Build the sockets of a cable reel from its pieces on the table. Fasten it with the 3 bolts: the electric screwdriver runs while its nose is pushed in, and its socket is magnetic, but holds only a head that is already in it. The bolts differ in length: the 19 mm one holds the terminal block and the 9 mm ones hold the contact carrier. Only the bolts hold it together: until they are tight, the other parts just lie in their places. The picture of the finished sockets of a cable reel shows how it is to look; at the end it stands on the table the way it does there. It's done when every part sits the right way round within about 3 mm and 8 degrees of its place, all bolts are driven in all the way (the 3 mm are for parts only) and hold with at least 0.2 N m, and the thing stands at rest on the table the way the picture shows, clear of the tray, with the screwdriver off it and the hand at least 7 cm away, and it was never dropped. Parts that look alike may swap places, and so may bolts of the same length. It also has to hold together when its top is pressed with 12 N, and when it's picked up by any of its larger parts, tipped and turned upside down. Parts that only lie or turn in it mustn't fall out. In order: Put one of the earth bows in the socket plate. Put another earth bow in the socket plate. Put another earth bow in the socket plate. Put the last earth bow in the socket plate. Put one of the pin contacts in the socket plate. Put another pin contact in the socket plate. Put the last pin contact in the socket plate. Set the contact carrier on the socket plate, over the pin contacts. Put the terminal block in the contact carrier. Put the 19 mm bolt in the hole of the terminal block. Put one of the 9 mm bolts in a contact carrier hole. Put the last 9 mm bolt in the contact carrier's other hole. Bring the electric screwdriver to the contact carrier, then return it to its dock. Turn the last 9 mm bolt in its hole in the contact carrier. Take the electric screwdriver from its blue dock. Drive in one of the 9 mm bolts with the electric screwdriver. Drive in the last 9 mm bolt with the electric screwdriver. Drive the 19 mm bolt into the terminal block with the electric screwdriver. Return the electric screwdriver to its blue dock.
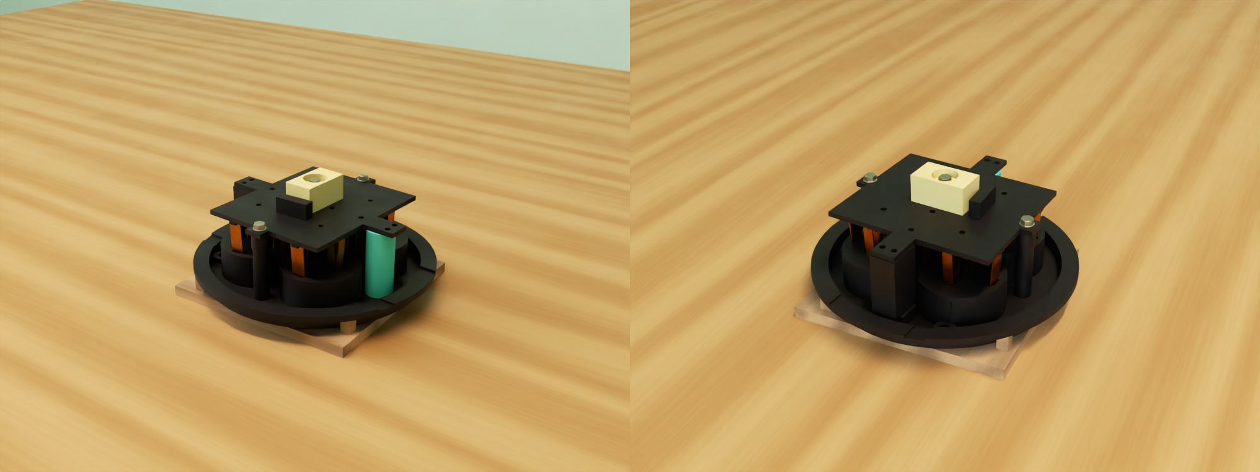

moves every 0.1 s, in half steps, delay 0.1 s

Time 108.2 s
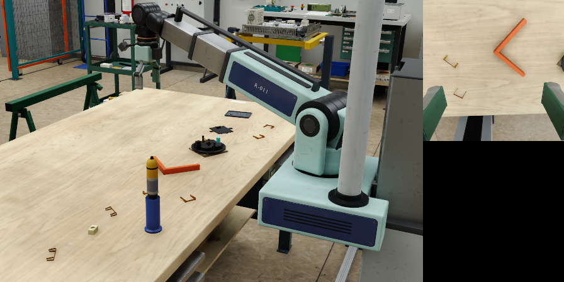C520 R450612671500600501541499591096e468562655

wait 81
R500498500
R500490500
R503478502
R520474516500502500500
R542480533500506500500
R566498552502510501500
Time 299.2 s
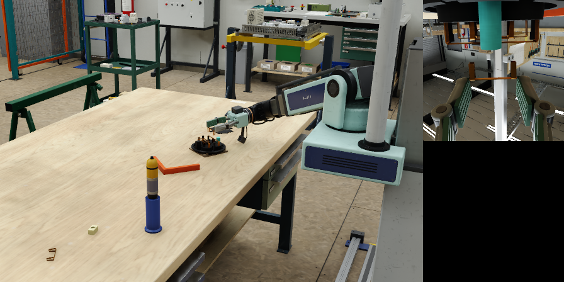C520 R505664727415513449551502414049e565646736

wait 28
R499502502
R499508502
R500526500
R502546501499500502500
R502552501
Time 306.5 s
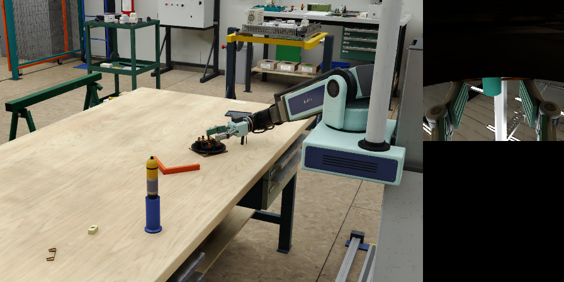C520 R505672727415512449551502414056e565654737

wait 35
R500494500
R500482500
R500464500
R500448500e500448500
R500434500e499432502
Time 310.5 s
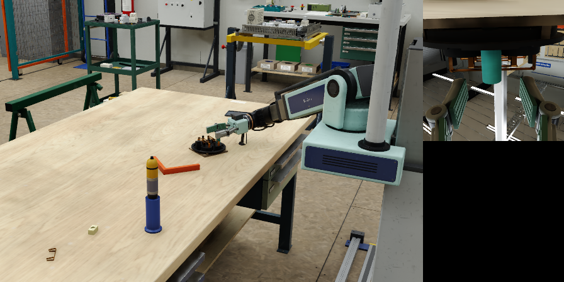C520 R505668727415512449552502414056e565650737

R500426500e499422502
R500424500e499418502
R500426500e499420502
R500434500e498426503
R500446500e498440503
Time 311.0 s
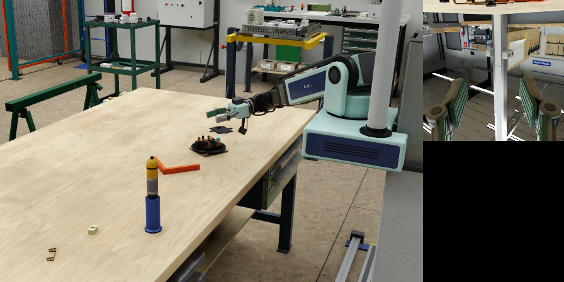C520 R506652727415513449552502414056e565634736

R500464500e498456503
hold
hold
hold
hold
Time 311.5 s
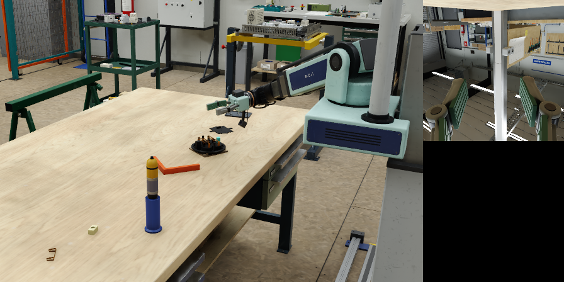C520 R505647727415512449552502414056e565630737

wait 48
R500498500
R500488500
R498476496500498500500
R488468473504490495500
R474470446507480491500
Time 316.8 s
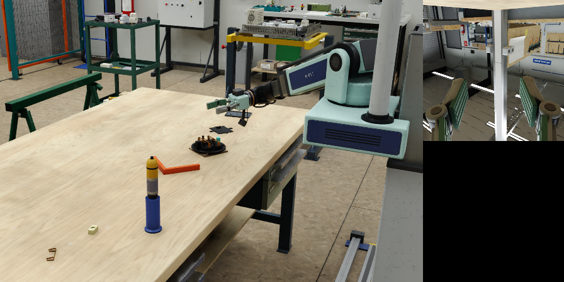C520 R505645727415512448552502415056e564627736

R462480419510470487500
R455492403512464484500
R452504396514460483500
R451510395516458482500
R449512396517458485500
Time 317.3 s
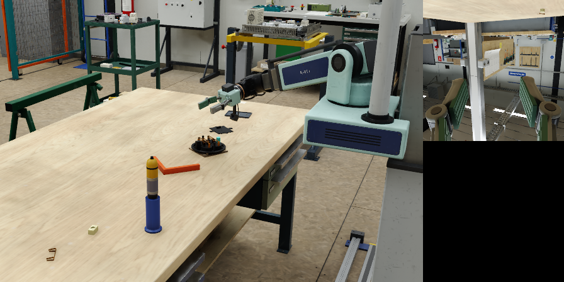C520 R497642709431526432571502429056e549619728

R451512397517458485500
R451512397518460486500
R453512399520460488500
R453512399520460491500
R454512400520460491500
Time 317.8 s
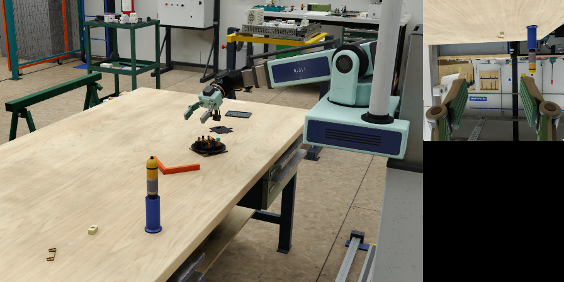C520 R486645687458542420589501454056e527614716

R453512402519460492500
R452512403521460493500
R450512405519462495500
R450512405521462496500
R455512406521462496500
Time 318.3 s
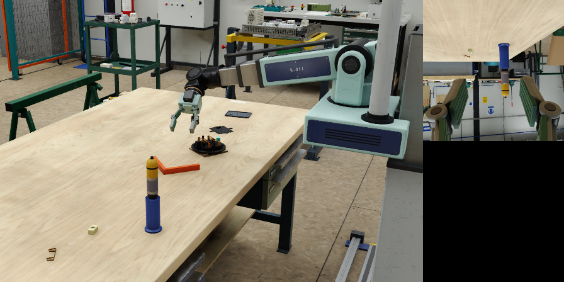C520 R476647666484556419598501482056e505610700

R456512404521462499500
R455510406521462499500
R454510407522462502500
R454512407522462502500
R454512407520462503500
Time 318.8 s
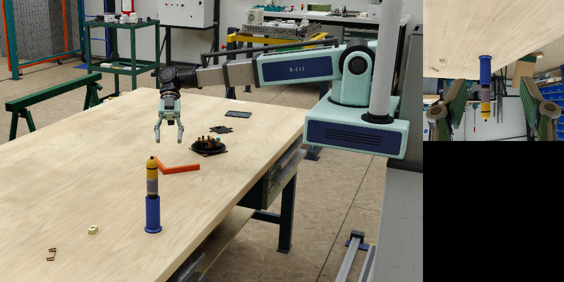C520 R466650646507569428599501511056e484606679

R454510407519462505500
R452510409519462505500
R451512407521462506500
R449514406519462508500
R450512405518462509500
